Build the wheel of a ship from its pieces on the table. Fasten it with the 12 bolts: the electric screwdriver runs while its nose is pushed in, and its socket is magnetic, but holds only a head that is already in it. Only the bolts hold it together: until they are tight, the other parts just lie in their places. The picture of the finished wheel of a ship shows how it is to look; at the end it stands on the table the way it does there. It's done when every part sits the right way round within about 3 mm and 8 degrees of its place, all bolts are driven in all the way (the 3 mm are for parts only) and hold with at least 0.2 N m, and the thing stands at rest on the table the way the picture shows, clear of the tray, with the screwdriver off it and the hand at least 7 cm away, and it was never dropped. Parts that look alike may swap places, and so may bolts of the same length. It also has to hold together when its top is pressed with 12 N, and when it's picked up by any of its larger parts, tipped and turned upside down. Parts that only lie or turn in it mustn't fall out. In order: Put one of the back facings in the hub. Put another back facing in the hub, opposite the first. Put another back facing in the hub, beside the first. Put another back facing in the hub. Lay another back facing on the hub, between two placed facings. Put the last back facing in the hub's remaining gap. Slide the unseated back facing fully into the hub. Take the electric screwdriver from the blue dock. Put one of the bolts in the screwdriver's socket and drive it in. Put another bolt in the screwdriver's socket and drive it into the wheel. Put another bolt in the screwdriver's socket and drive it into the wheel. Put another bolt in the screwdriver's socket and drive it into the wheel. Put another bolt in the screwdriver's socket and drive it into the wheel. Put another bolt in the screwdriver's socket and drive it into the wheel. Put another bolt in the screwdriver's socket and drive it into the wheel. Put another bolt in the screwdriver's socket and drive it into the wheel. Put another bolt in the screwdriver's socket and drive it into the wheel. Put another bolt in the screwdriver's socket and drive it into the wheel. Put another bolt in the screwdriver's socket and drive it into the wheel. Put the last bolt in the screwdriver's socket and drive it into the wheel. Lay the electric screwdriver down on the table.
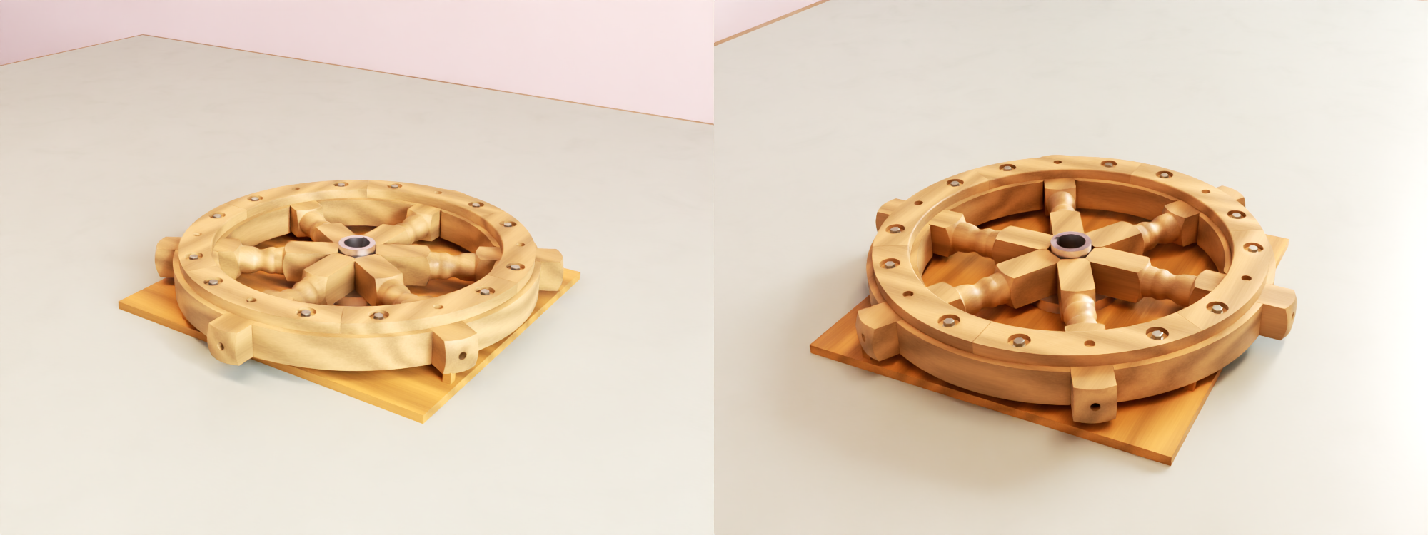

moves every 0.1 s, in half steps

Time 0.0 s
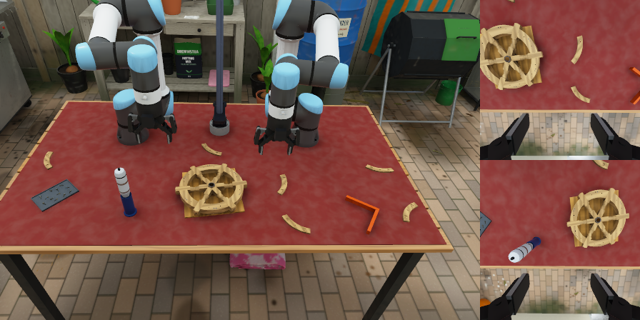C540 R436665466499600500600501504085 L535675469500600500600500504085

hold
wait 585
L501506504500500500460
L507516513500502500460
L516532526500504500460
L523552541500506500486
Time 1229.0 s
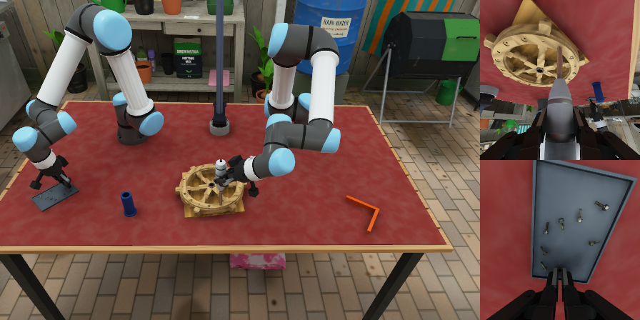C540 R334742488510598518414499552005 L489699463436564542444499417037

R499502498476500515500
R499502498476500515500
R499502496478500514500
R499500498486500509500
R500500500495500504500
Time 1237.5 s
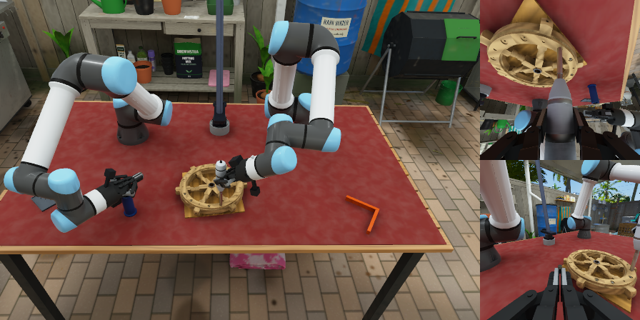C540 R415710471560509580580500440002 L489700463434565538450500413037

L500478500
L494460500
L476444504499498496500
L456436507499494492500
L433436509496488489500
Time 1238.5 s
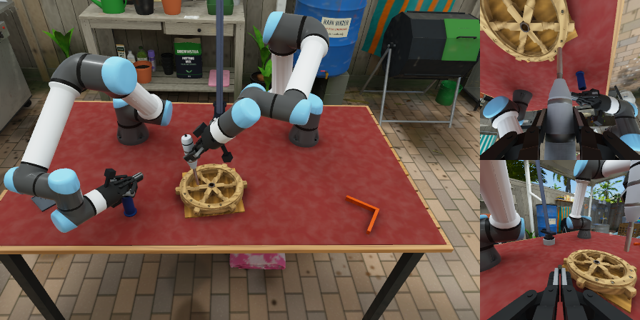C540 R415710471560509580580500440002 L461676468438575522469501405037

L404464511494474500500
L402466511496474506500
L404464515497474510500
L404464517498474511500
L405468515498476513500
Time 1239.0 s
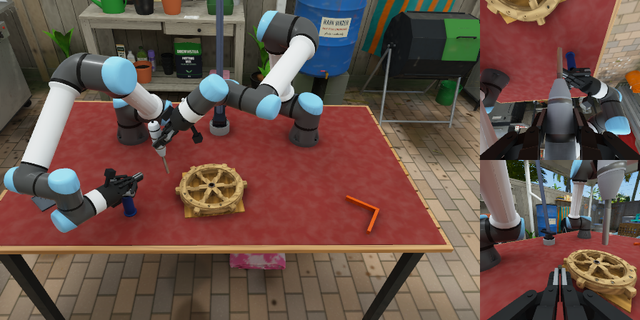C540 R415710471560509580580500440002 L435667471433574504492498400037

L411478513499478515500
L426492507502480516500
L444506505502486516500
L467518503502490512500
L484518503
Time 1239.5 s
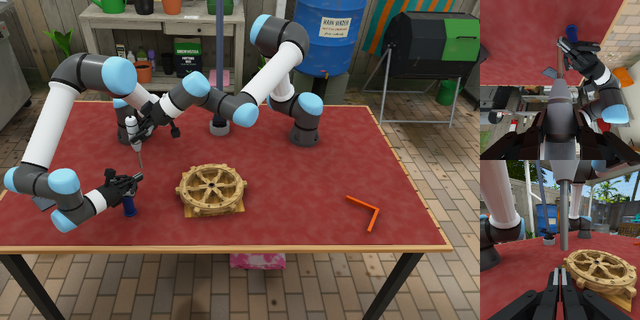C540 R415710471560509580580500440002 L417666474424565494508499400037

hold
L499502498
hold
hold
hold
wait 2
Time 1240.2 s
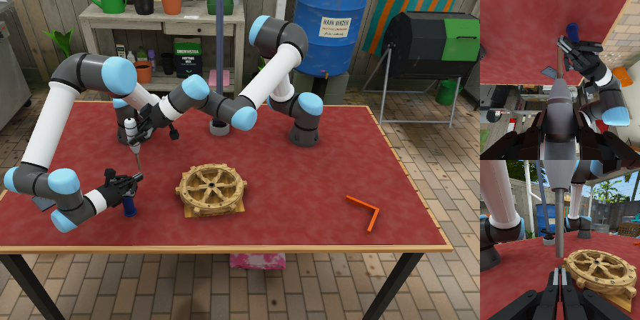C540 R415710471560509580580500440002 L416667474424565494508500400037

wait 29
L502502499
L501510497
L501514496
L501512497
L500508500
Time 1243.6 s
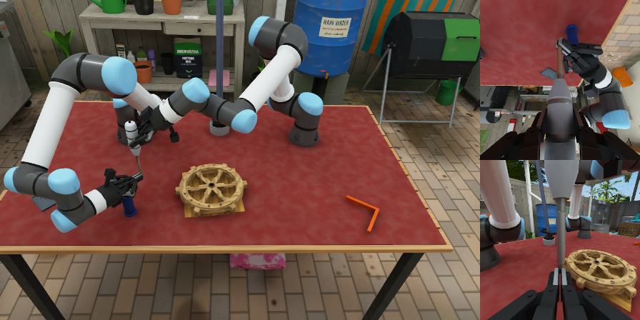C540 R415710471560509580580500440002 L416670473424565494508500400037

L501506502
L501504502
hold
L500502500
hold
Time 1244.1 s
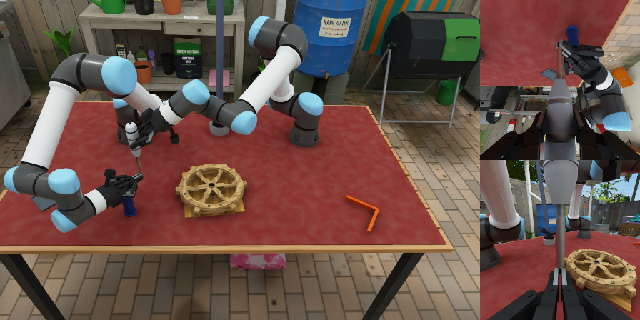C540 R415710471560510580580500440002 L416671473424565494508499400037

L501504502499496498500
L500502500499488498500
L500502500500482500500
L500502500500478500500
L501502502500474500500
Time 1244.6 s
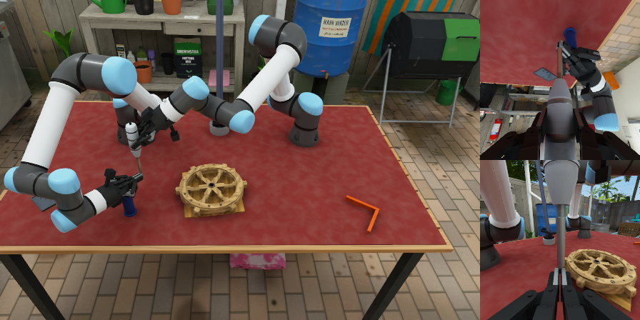C540 R415710471560510580580500440002 L416671473426565483522499403037

L501502502500472500500
L500502500500478500500
L498504501
hold
hold
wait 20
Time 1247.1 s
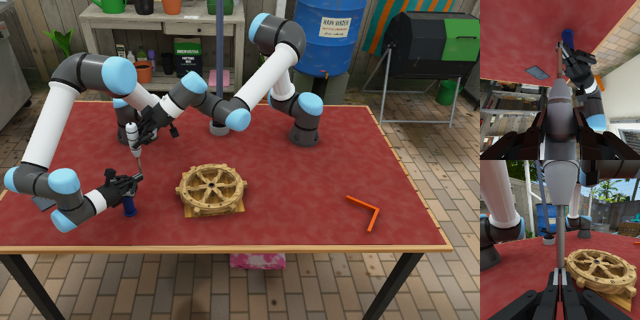C540 R415710471560510580580500440002 L416671473429565473534499406037

L498496501
L497488499
L497482499
L497476497500500500500
L499482498
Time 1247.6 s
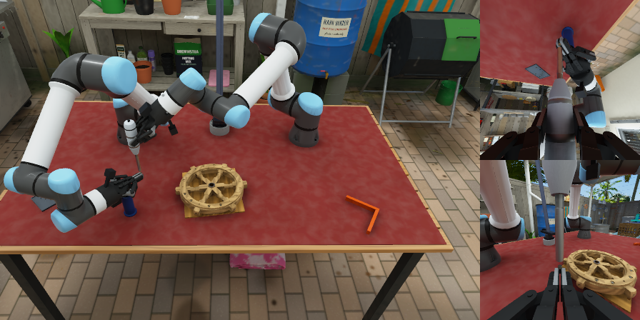C540 R415710471560509580580500440002 L416668473429565474534500406037

L500492500
hold
L500498500
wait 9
R500500500497500503500
R500498500492500507500
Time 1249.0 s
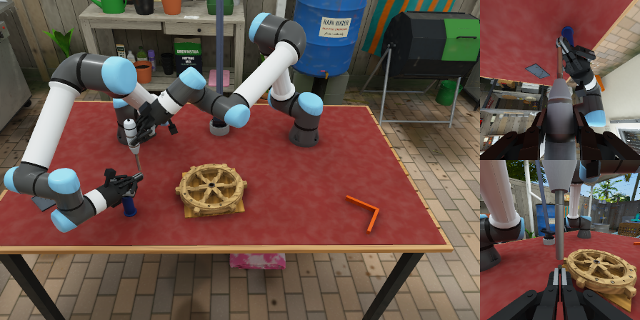C540 R415710471560510579580500440002 L416668473429565474534500406037

R498496501488500508500
hold
hold
hold
R502500499
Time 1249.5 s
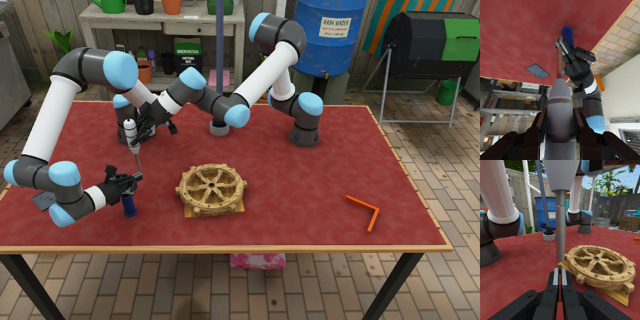C540 R415709471559517579580500440002 L416668473429565474534500406037

hold
R500500500
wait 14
L500498500500504500500
L500496500500508500500
L503496501500516500500
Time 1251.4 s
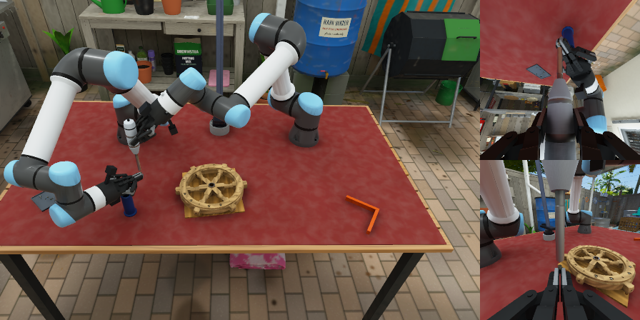C540 R415710471559517579580500440002 L416668473428565476532500405037

L503496503499524503500
L501498504501528502500
L501498502500528500500
L502496499500520500500
L503496501501512502500
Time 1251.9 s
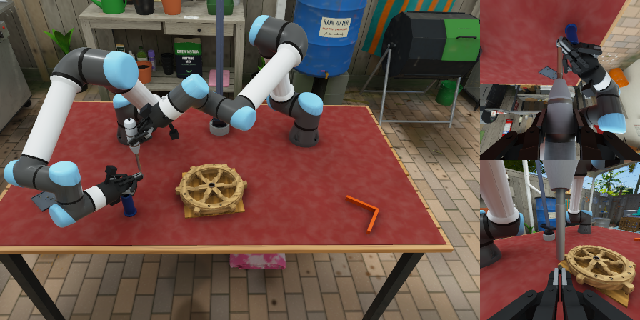C540 R415710471559517579580500440002 L416667473424565492510499401037

L501498502501506502500
hold
hold
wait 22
L502504499
L504512499
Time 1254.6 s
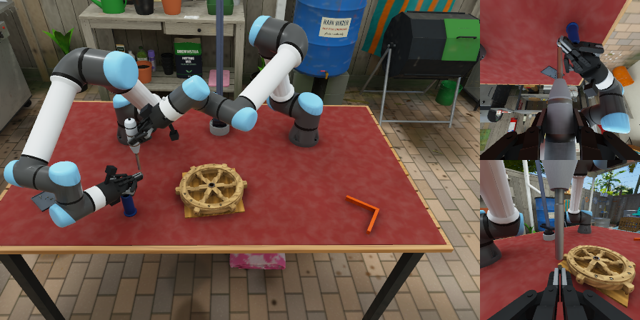C540 R415710471559517579580500440002 L416667474424564494507499400037

L504514499
R500498500 L502510499
L500506500
L500504500
hold
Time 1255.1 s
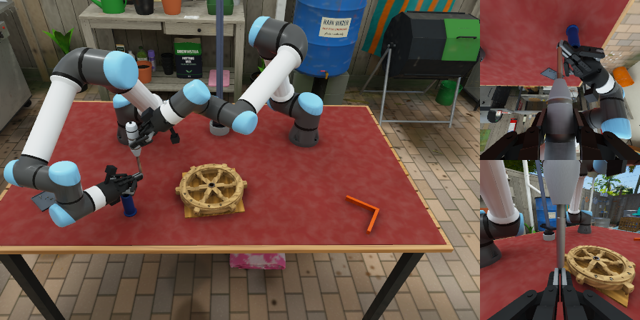C540 R415709471559517579580500440002 L416671473424564494507500400037

L500502500
hold
L500504500
L500504500499494498500
R500498500 L500504500499486498500
L500502500500478500500
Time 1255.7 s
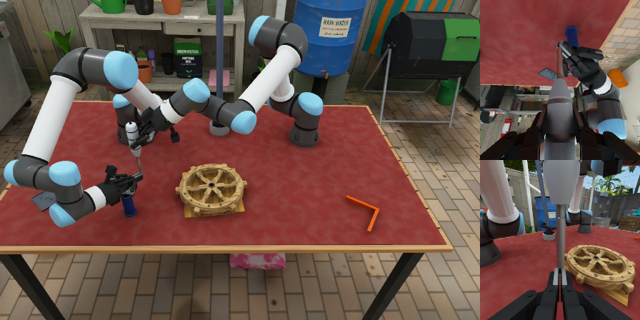C540 R415710471559517579580500440002 L416671473424564489514500401037

L500502500500474500500
L498502501499472498500
L500502500499470498500
L500504500500480500500
L500504500500492500500
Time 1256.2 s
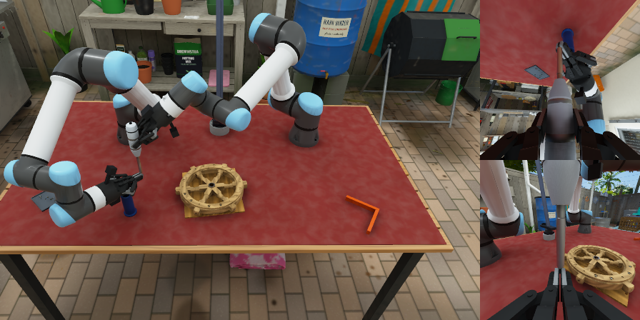C540 R415710471559517579580500440002 L416671473429564473535500406037

L500506500
hold
hold
hold
hold
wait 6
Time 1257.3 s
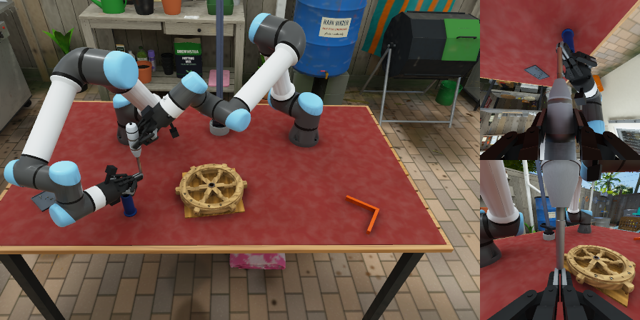C540 R415710471559517579580500440002 L416672473428564473536500407037

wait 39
R500500500500500500514
R500500500500500500504
R494498494 L502492499
R483500483 L506476500
R466502476493502498500 L527478499498504494500
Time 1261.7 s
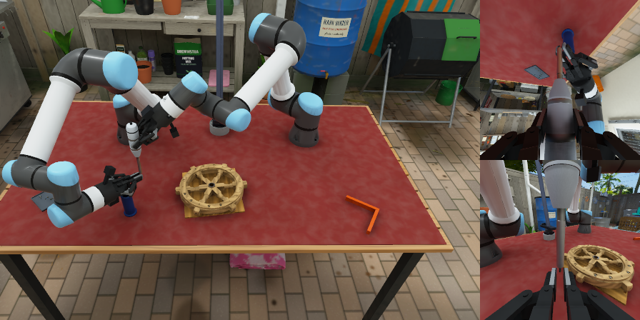C540 R413709470559517579580500440010 L417671473429565473536500407037

R447504476483504493500 L555490500499508490500
R433502484473504489500 L577504500499512485500
R423504491461504486500 L587514499499520479500
R420504497453504487500 L595516498498526477500
R418508502449502488500 L601518498500528477500
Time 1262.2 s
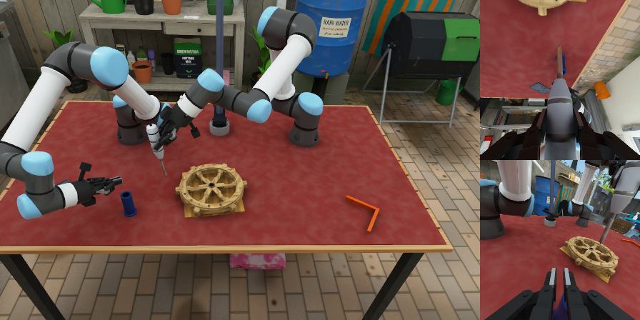C540 R395710466565532569576474440010 L437673473436574481521493402037

R418510504450500490500 L604516499503530478500
R419510505449500493500 L600518500505532479500
R422508507447498495500 L598518501509534484500
R423508510448496497500 L597518499511536488500
R419508512447496500500 L598518501511536494500
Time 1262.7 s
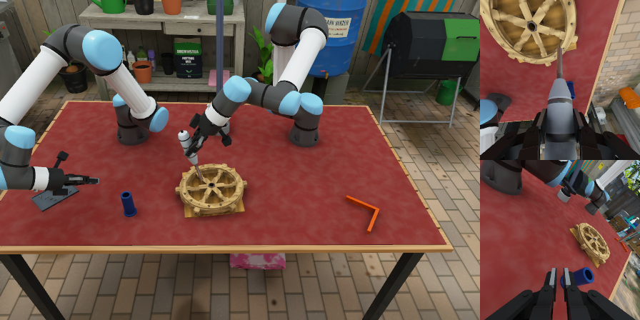C540 R373713467568555548573443462010 L465678473446584503490497401037

R420508514448494504500 L595518504511536500500
R419506512447492506500 L595520504512536504500
R419508510448490508500 L595526504513534508500
R420510507450490514500 L592528503514532514500
R419510505451488517500 L588532503512530521500
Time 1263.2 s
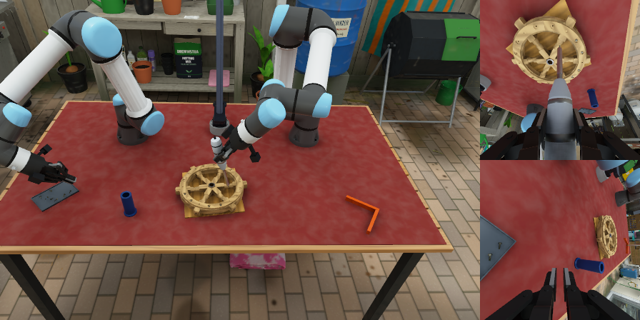C540 R350716470563575521577436497010 L490685475445579528460504409037

R420512507452486519500 L575536501510526522500
R420520507454486521500 L553540500508520523500
R422526507456484524500 L534536501505514520500
R422528507457484528500 L520532501503510514500
R426534507460484531500 L506518500
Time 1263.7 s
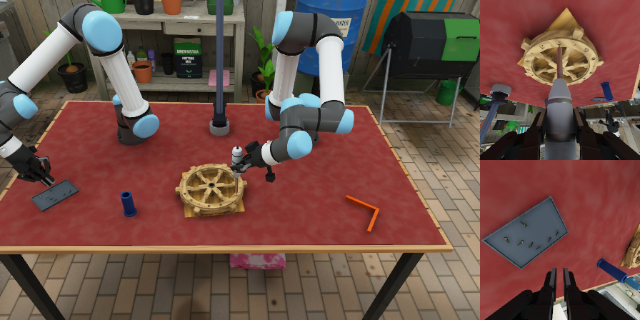C540 R328721472547588494584458533010 L503695475437565541445499417037

R429544508463482534500 L502508499501502502500
R441548508467482537500 L502500499
R460550506472486535500
R477546502480490528500
R489538498488492519500
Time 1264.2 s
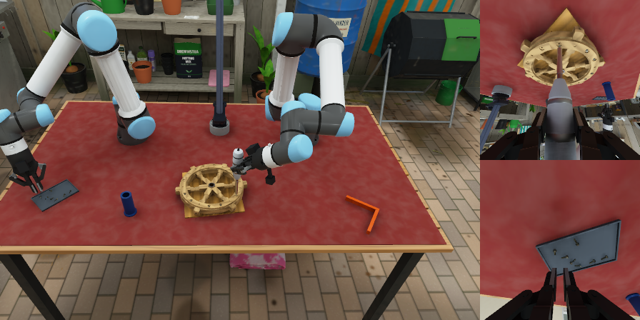C540 R314734474523594473585494553010 L504696475437565542444499417037

R497524497493496511500
R499512498
R499502498499500503500
hold
hold
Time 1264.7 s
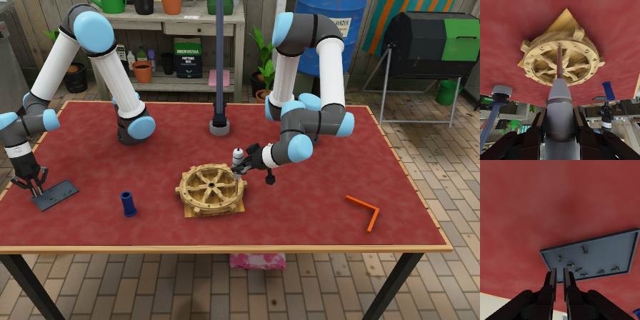C540 R313737473519594471584500555010 L504696475437565542444499417037

hold
hold
hold
hold
hold
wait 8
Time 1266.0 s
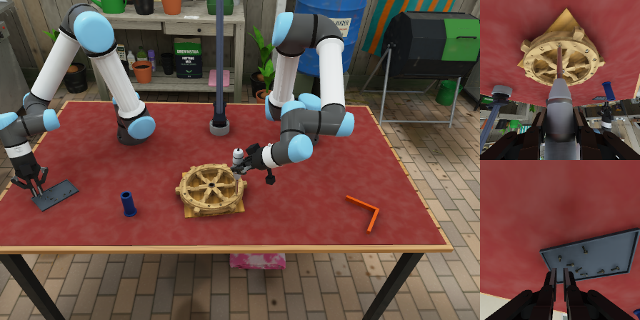C540 R313737473519594471584500555010 L504696475437565542444499417037

hold
hold
hold
hold
hold
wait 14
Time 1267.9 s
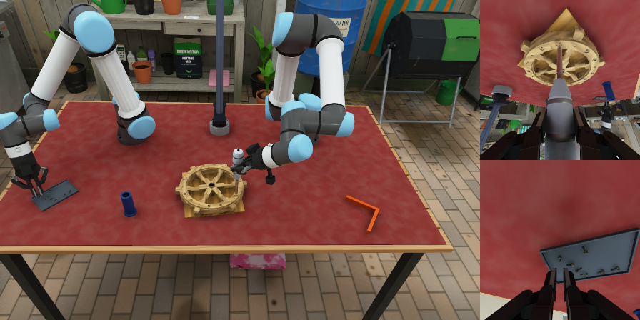C540 R313737473519594471584500555010 L504696475437565542444499417037

hold
hold
hold
hold
hold
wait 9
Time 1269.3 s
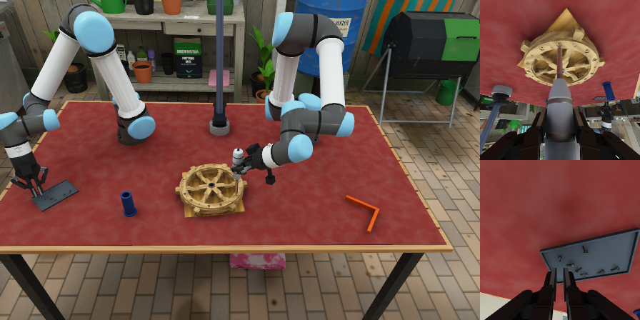C540 R313737473519594471584500555010 L504696475437565542444499417037

hold
hold
hold
hold
hold
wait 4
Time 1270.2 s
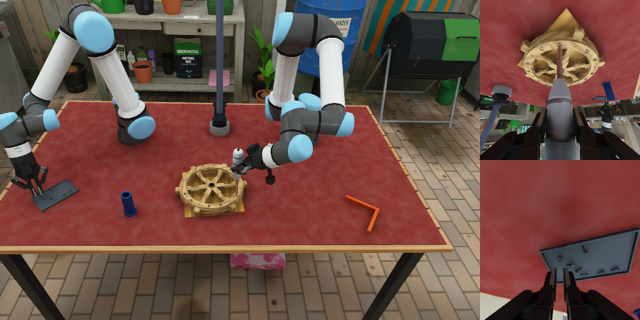C540 R313737473519594471584500555010 L504696475437565542444499417037

hold
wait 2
R502508499500502500500 L500502500
R503518497 L500506500
R503520497 L500506500
R501518497 L500504500
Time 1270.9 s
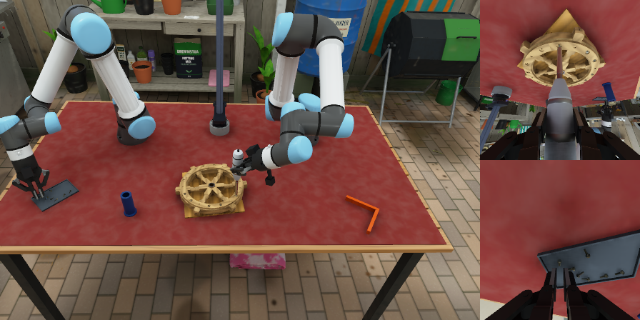C540 R314740473518594471584500554010 L504698475437565542444499417037

R499512498 L501502502
R500508500 L501502502
R500504500 L500502500
R500504500500500500503
R500502500500500500503 L500502500
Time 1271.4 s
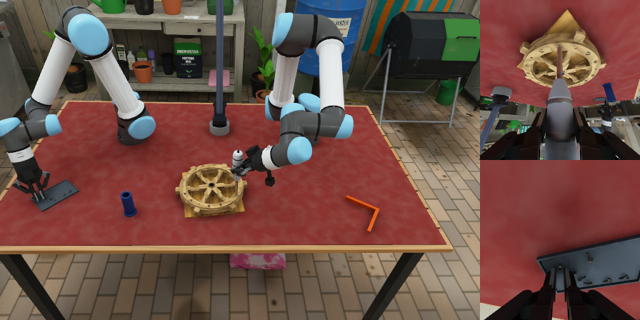C540 R314742472518594471584500554014 L504699476437565542444499417037

R500500500500500500497 L500502500
L500502500
L500502500
hold
hold
